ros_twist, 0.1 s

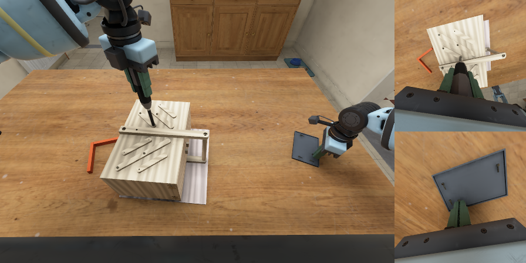R 496 -459 27, -1 0 -100, 87 -50 -1, 2. L 525 139 310, 0 0 -100, -51 -86 0, 29. Base. Camera 177 -1 571, 62 0 -78, -1 -100 0

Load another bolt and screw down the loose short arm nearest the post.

right_twist: {linear: {x: -0.009, y: 0.029, z: 0.068}, angular: {x: 0.08, y: -0.05, z: 0.00}}
right_gripper: {position: 0.000}
left_twist: {linear: {x: 0.001, y: 0.000, z: 0.067}, angular: {x: 0.00, y: 0.00, z: 0.00}}
left_gripper: {position: 0.000}
cmd_vel: {linear: {x: 0.000, y: 0.000}, angular: {z: 0.00}}
